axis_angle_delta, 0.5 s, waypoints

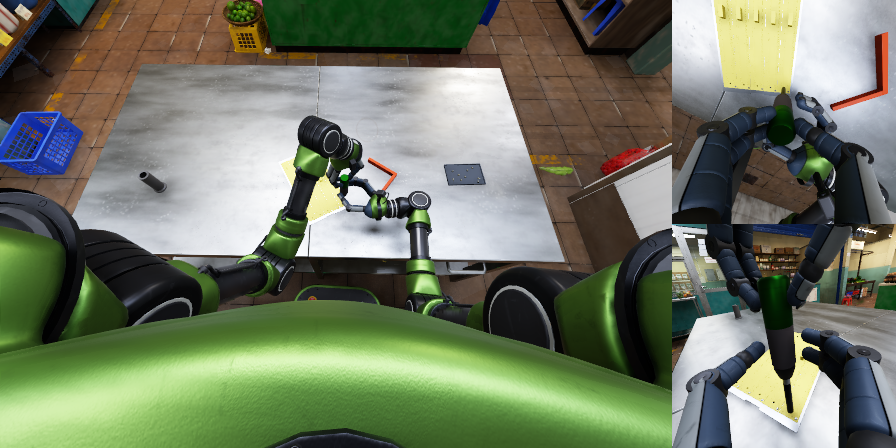R 481 -9 887, 49 87 -1, 87 -49 0, 40, tips 0 -30 145, 12 27 146, -12 27 146. L 486 -1 943, 0 0 -100, 51 -86 0, 19, tips 0 18 142, 12 -17 144, -12 -20 145. Base. Camera 89 3 1577, 36 2 -93, 6 -100 0

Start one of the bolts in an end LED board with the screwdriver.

right position: 0.1 0.3 -0.2; rotation: 0.09 -1.00 0.02 1.0; gripper: 2.3; thumb: 0.0 1.3 -0.4; index: 0.0 -0.8 -0.2; middle: 0.0 -0.8 -0.2
left position: 0.0 0.0 0.0; rotation: -0.81 -0.59 -0.07 0.1; gripper: 0.4; thumb: 0.0 -2.5 -1.2; index: 0.0 1.8 -0.7; middle: 0.0 2.4 -0.9
base: 0.0 0.0 0.0
